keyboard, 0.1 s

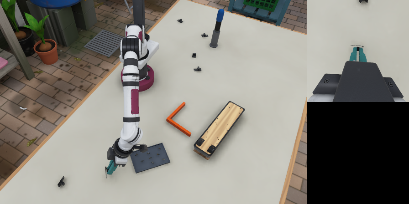R -160 956 440, -39 92 -9, -18 2 98, 7. Camera 1764, 0 78 63, 100 -1 0

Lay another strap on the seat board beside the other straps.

> r2 w5 e1 l6 x2
